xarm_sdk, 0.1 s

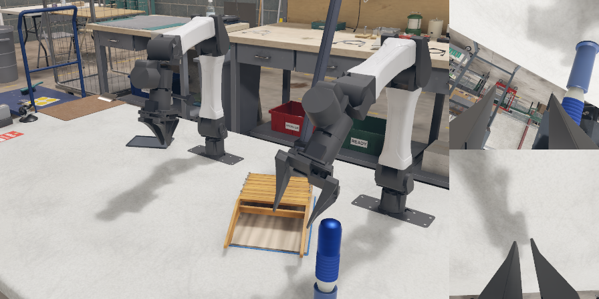R 326 -245 145, 24 7 -97, -25 97 1, 16. L 493 265 175, 74 -3 -67, -18 95 -25, 65. Camera 1151 657 618, -71 -59 -38, -64 77 -2
right.set_servo_cartesian([325.7, -244.9, 144.8, 179.6, 14.7, -165.4])
right.set_gripper_position(186)
left.set_servo_cartesian([492.7, 265.0, 174.6, -159.7, 44.6, -154.8])
left.set_gripper_position(738)

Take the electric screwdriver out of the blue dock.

right.set_servo_cartesian([325.8, -245.0, 144.9, 179.6, 14.7, -165.4])
right.set_gripper_position(181)
left.set_servo_cartesian([497.6, 308.4, 181.1, -166.2, 52.0, -160.7])
left.set_gripper_position(783)
